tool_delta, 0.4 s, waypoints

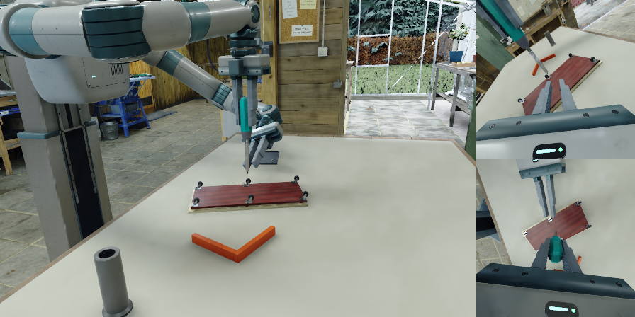R 12 176 878, -1 100 0, 81 1 -58, 28. L 23 322 952, -31 37 -88, -82 36 44, 21. Base. Camera 1156, -2 30 95, 100 5 0

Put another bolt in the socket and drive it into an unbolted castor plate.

R584547509500500501472 L483523445478483599504 B500499500
